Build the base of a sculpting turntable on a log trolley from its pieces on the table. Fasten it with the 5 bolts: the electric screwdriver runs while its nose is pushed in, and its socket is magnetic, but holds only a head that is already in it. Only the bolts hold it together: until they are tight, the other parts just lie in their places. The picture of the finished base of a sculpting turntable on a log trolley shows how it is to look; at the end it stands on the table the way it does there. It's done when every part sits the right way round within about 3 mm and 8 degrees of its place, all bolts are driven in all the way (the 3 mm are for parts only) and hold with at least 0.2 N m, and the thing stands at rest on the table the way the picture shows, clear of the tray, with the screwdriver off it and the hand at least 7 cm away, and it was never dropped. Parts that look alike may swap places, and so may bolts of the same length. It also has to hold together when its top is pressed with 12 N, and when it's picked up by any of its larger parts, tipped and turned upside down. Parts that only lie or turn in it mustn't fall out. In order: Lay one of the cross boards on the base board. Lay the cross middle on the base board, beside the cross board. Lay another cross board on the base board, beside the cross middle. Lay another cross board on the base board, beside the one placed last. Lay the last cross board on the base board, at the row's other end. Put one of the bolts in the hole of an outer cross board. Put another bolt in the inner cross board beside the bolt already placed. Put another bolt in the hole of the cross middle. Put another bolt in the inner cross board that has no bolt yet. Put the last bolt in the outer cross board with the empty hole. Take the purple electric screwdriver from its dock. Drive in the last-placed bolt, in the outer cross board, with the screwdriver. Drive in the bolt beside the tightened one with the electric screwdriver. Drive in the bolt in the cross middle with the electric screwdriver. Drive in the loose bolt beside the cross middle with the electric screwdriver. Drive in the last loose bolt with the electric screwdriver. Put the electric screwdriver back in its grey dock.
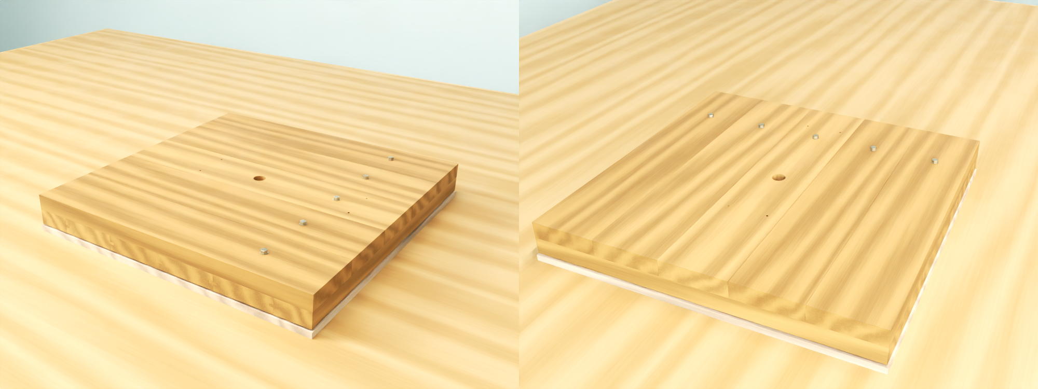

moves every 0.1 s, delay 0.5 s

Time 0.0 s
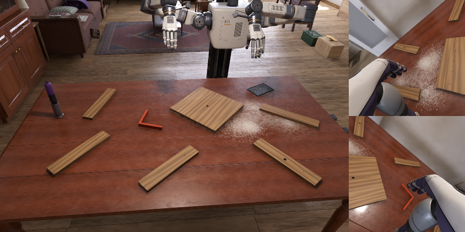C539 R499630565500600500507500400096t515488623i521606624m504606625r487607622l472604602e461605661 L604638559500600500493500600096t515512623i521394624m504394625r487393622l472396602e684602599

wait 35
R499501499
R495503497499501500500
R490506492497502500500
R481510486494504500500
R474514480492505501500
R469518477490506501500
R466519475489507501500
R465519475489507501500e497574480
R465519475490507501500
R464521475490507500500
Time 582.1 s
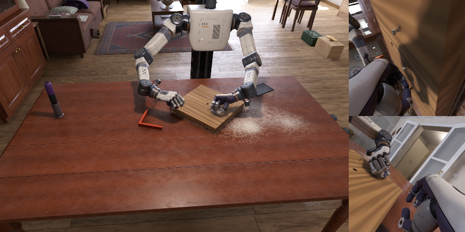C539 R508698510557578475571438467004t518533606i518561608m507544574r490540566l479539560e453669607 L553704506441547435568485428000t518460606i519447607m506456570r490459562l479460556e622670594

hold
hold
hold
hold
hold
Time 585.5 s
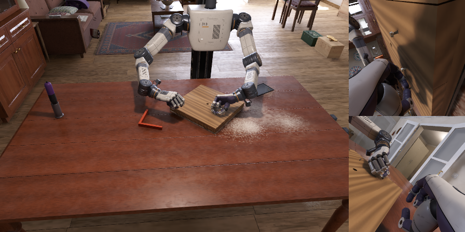C539 R508698510557578475571438467004t518533606i518561608m507544574r490540566l479539560e453669607 L554705506441547435568485428000t518462607i519444608m506456570r490459562l479460556e622671595

Lm500500501r500501501l500500501
Lm500500501
hold
Lr500500501
hold
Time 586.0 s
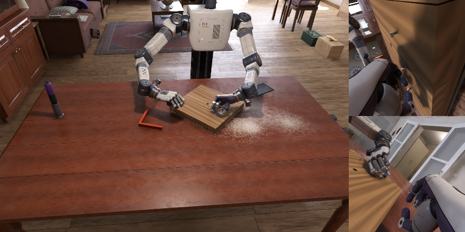C539 R508698510557578475571438467004t518533606i518561608m507544574r490540566l479539560e453669607 L554705506441547435568485428004t518467607i518439608m506456573r490459565l479461559e622671595

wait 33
L499500498
L496500495i500499500
L493499493
L492499493t500501500
L492499493
L494500493e486482493
L495499495
hold
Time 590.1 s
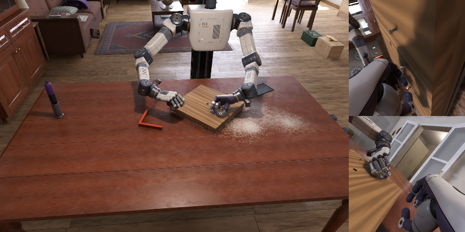C539 R508698510557578475571438467004t518533606i518561608m507544574r490540566l479539560e453669607 L554705505441547435568485428004t518467607i518439608m506456574r490460566l479461560e621670594

hold
Lt500499500i500501500
Lt500495500i501505500
hold
Li500505500
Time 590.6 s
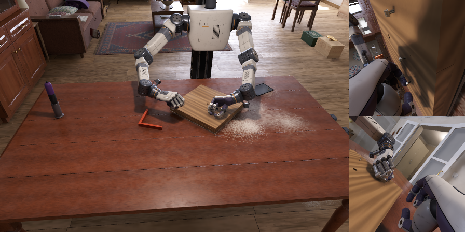C539 R508698510557578475571438467004t518533606i518561608m507544574r490540566l479539560e453669607 L550704502441547435568485428006t518468607i518438608m506456574r490460566l479461560e614662591

Li500505500
Lt500499500i500505500
Lt500498500i501505500
Lt500496500
hold
Lt500498499i500501499
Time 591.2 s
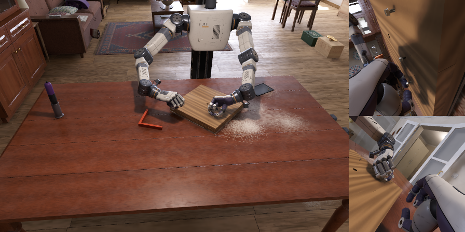C539 R508698510557578475571438467004t518533606i518561608m507544574r490540566l479539560e453669607 L550704502441547435568485428000t518463607i519443608m506456574r490460566l479461560e614662591

Lt500498498i500503498m500500499r500500499l500500499
Lt501495497i501506496m500500497r500500497l500500497
Lt501494496i501507495l501500497
L501500500i501506496m500500497r500500497l501499497
L501500501m500500497r500500497l501499498
L502500502m500500497r500500497l500500498
L503501503m500500497r500500497l500500498e512505502
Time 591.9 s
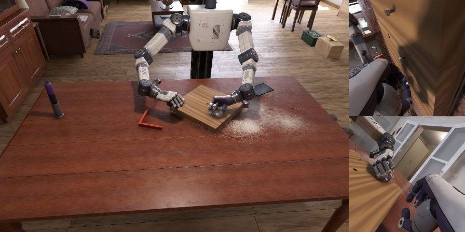C539 R508698510557578475571438467004t518533606i518561608m507544574r490540566l479539560e453669607 L550704502441547435568485428000t517460607i519448608m506456574r490460566l479461559e614662591

L504501504m500500497r500499497l500500498
L504501504m500500497r500499497l500499498
L503500504m500500497l500499498
Lr500500498
L501500502t501496498i501503498r500499500
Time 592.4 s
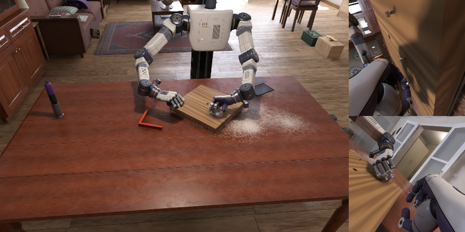C539 R508698510557578475571438467004t518533606i518561608m507544574r490540566l479539560e453669607 L551704502441547435568485428000t518460606i519450607m507456569r490460561l479460555e615663591

Lt500501499i499497499m500500504r500500504l500501503
Lt500506501i499490501m500500506r500500507l500501506
Lt500508502i498489501m500500506r500500507l500501506
Lt500506501i499492501r500501505l500501505
Lt500503500m500500502
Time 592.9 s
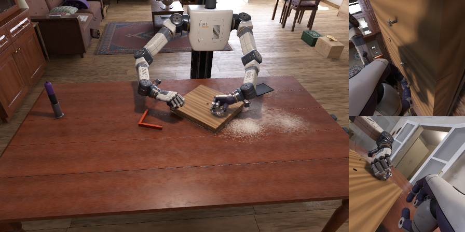C539 R508698510557578475571438467004t518533606i518561608m507544574r490540566l479539560e453669607 L552704504441547435568485428000t518460606i519450607m507456564r490459557l479459552e620666592

Lm500500502
Lm500500502
Lm499500502
hold
Lm500500501
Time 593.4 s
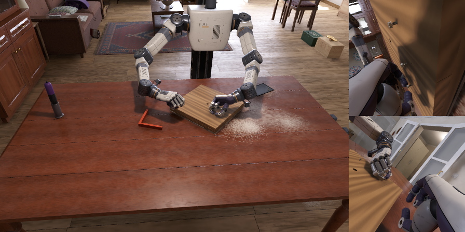C539 R508698510557578475571438467004t518533606i518561608m507544574r490540566l479539560e453669607 L552704504441547435568485428004t518466607i518439608m507456571r490459565l479461559e621666592

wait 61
L501498501
L502494502
L505488503500499501500
L507482506501498502500
L511479508503495503500
L513477510506491505500
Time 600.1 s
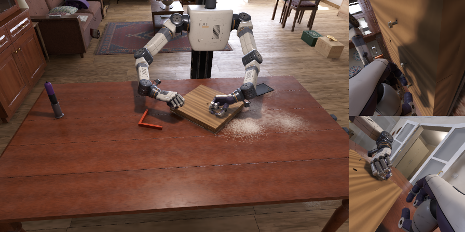C539 R508698510557578475571438467004t518533606i518561608m507544574r490540566l479539560e453669607 L552704504441547435568485428005t518468607i518438608m506457574r490460566l479461560e621666592

L516478510508487506500
L518479510509485508500
L519480509509485508500e534507515
L520481509509485509500
L521482509509485508500
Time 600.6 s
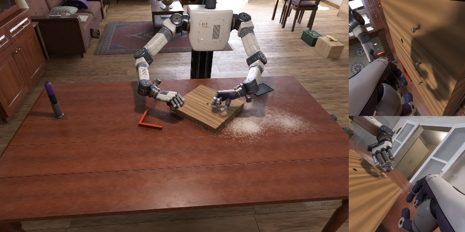C539 R508698510557578475571438467004t518533606i518561608m507544574r490540566l479539560e453669607 L556697506443547433571489431005t518468607i518438608m506457574r490460566l479461560e629669594

L521483509510484508500
L521483508510484508500
L522484508509484509500
L523484508509484509500e528494514
L523484508509485508500
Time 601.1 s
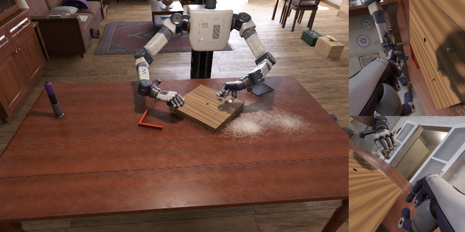C539 R508698510557578475571438467004t518533606i518561608m507544574r490540566l479539560e453669607 L565687511454551427587508451005t518468607i518438608m506457574r490460566l479461560e645673601

L524485508510485508500
L524485507510484508500
L524486507510484508500
L523485507509484508500
L523486507509484509500
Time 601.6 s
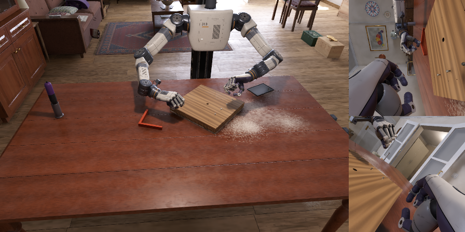C539 R508698510557578475571438467004t518533606i518561608m507544574r490540566l479539560e453669607 L577679515467558425594526478005t518468607i518438608m506457574r490460566l479461560e659673608

L524485507509484509500
L524486506510484508500
L524487505510484508500
L524487505510484508500
L525487505510484508500
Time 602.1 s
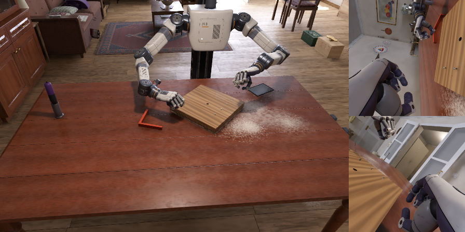C539 R508698510557578475571438467004t518533606i518561608m507544574r490540566l479539560e453669607 L589672518478566428591540509005t518468607i518438608m506457574r490460566l479461560e671668614

L524486506510484508500
L524486506510484508500
L523486506509484508500
L524486506509484508500
L525487506510484508500
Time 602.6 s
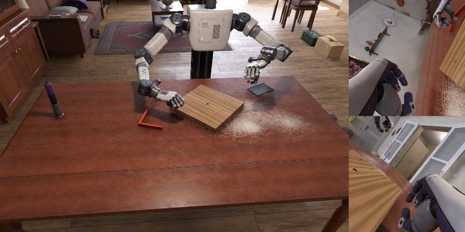C539 R508698510557578475571438467004t518533606i518561608m507544574r490540566l479539560e453669607 L601666521487575435579548539005t518468607i518438608m506457574r490460566l479461560e677666619

L525487506510484508500
L525487506510484508500
L526487506509484508500
L525487507510484508500
L524487507509485507500e506487501
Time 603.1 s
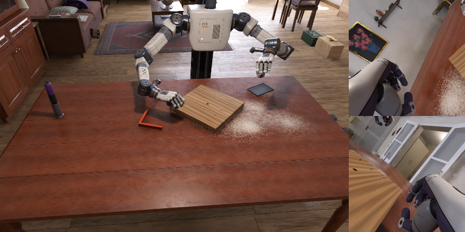C539 R508698510557578475571438467004t518533606i518561608m507544574r490540566l479539560e453669607 L613659524493583445558549566005t518468607i518438608m506457574r490460566l479461560e680665623

L520488505508487506500
L514491503506490504500
L507495502504494503500
hold
L501499500
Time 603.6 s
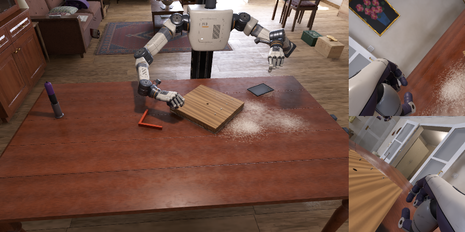C539 R508698510557578475571438467004t518533606i518561608m507544574r490540566l479539560e453669607 L625653528493590457531543585005t518468607i518438608m506457574r490460566l479461560e683661624

hold
hold
hold
hold
hold
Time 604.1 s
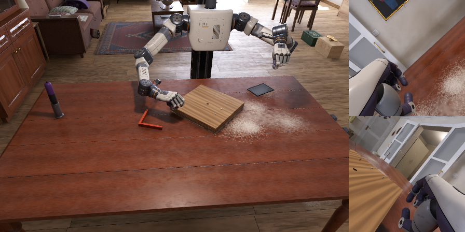C539 R508698510557578475571438467004t518533606i518561608m507544574r490540566l479539560e453669607 L630650529493593463517537591005t518468607i518438608m506457574r490460566l479461560e684658624

hold
B500498500
B500489500
B500475500
B500461500
B500450500
B500442501
B500439501
B500439500
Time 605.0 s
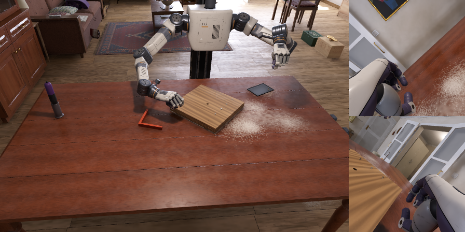C539 R506697510556579475571438467004t518533606i518561608m507544574r490540566l479539560e451669607 L629650529493593463517537591005t518468607i518438608m506457574r490460566l479461560e683658623

B500444500
B500452500
B500464500
B500477500
hold
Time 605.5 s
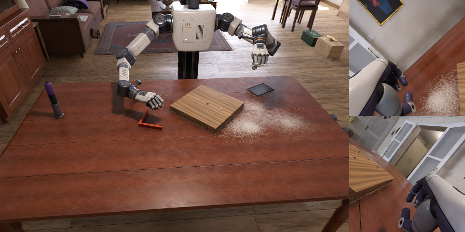C539 R477698508557578475571438467004t518533606i518561608m507544574r490540566l479539560e425669605 L600650527493593463518537591005t518468607i518438608m506457574r490460566l479461560e656658622

hold
hold
hold
hold
hold
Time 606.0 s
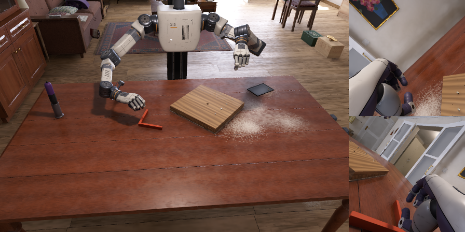C539 R456698507557578475571438467004t518533606i518561608m507544574r490540566l479539560e402669604 L579650526494593463518537591005t518468607i518438608m506457574r490460566l479461560e633657620

hold
hold
hold
hold
hold
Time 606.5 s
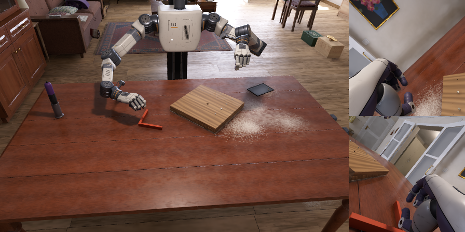C539 R458698507557578475571438467004t518533606i518561608m507544574r490540566l479539560e402669604 L580650526493593463518537591005t518468607i518438608m506457574r490460566l479461560e634658620

hold
hold
hold
hold
hold
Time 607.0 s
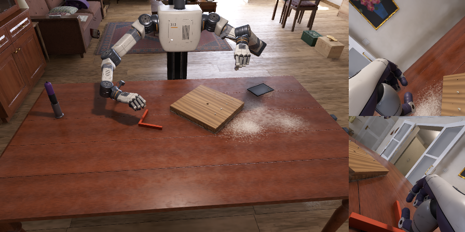C539 R458698507557578475571438467004t518533606i518561608m507544574r490540566l479539560e402669604 L580650526493593463518537591005t518468607i518438608m506457574r490460566l479461560e633658620

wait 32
L503502502500498500500
L507505506501496501500
L514510513502491502500
L520515520503487502500t500499500i500501500
L526518525503483502500t500498499i500502499l500500499
L528520526504482503500t500496498i500504498m500500498r500500498l500500498
L529520526504481503500t500494497i501506497m500500497r500500497l501500497
L530519526504481503500i501504498m500500497r500500497
L531519527504481503500t500498499m500500497r500500497l501500497
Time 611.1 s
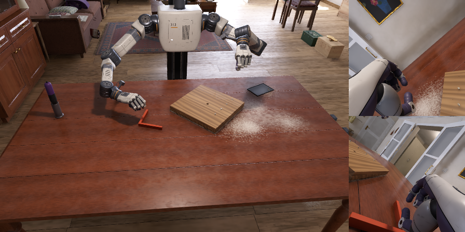C539 R457698507557578475571438467004t518533606i518561608m507544574r490540566l479539560e402669604 L583653529495593464510536593005t518468607i518438608m506457574r490460566l479461560e635658623

L532518527505481503500t500504503i499496503m500500502r500500502l500500502
L532519527505481503500t500505503m500500502r500500502l500500502
L533519527504480503500i499497502m500500502r500500502
L533519527504480502500m500500502r500500502l500500501
L532518526505481503500
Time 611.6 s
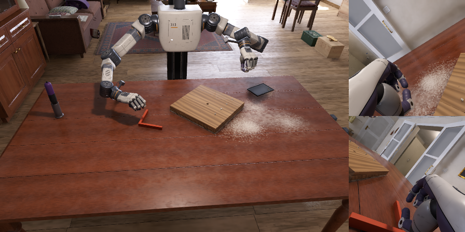C539 R458698507557578475571438467004t518533606i518561608m507544574r490540566l479539560e402669604 L598662542500595469479531593000t518461604i519444605m507457571r490460563l480461557e642658636

L532518525505481503500l499500501
L532519525505481503500
L531519526504480503500l500500501
L530519527504480503500
L530520527504480503500
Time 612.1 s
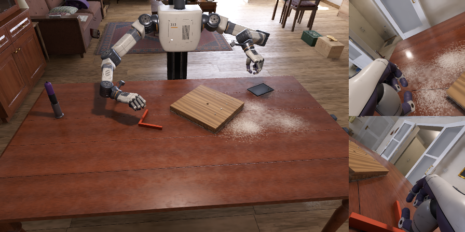C539 R458698507557578475571438467004t518533606i518561608m507544574r490540566l479539560e402669604 L614671555504597476448523583003t518466607i518440608m507457573r490460566l479461559e648654651

L531521526505481502500
L530522526504481503500
L529523526504481503500
L528525525504481503500
L527526524505481503500
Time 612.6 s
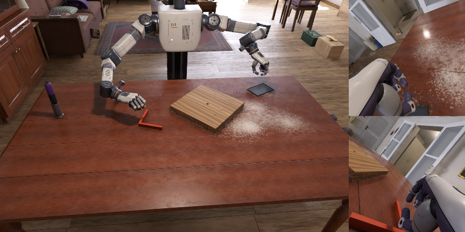C539 R458698507557578475571438467004t518533606i518561608m507544574r490540566l479539560e402669604 L629681568505599484423514562003t518466607i518440608m507457574r490460566l479461560e651644662

L527528522504482503500
L526529521504482503500
L523530518504483502500
L518529514503485502500
L511525509502490501500
